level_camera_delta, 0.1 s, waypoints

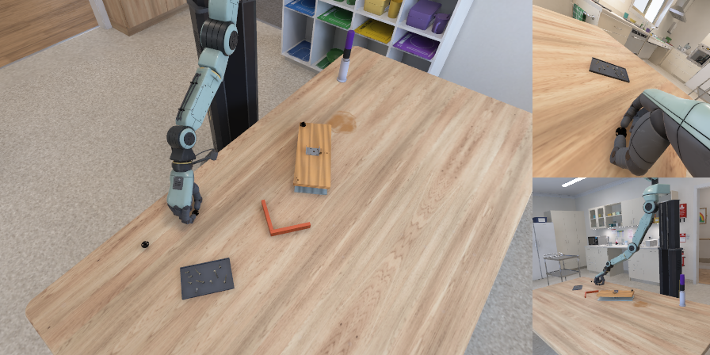R -238 947 610, 15 99 -3, -25 1 -97, 7, tips 22 38 129, 24 75 131, 8 52 89, -13 48 79. Base. Camera 945, 0 78 63, 100 0 0

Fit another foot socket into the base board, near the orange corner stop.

R500502500500500501499t500500499i500497499m500500497r500500497 B501500500
